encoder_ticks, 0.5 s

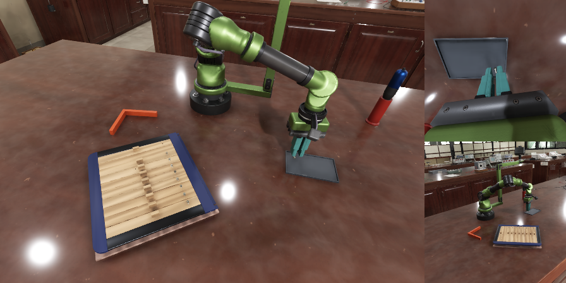R joints -7 59 72 106 -85 79 -113, 227 345 38, 0 -1 -100, 23 -97 1, 11. Camera 785 231 508, -72 -20 -66, -29 96 2
1968,2721,2868,3256,1079,2945,762,11

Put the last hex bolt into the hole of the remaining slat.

1959,2756,2845,3241,1048,2933,757,11
